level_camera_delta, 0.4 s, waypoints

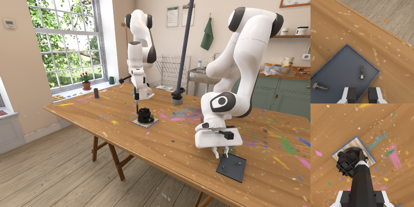R -117 276 919, 0 100 0, -30 0 95, 30. L 284 442 510, 6 71 -70, -100 0 -9, 16. Camera 1252, 0 37 93, 100 0 0

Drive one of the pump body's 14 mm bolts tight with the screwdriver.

R501502500500500500470 L500500500
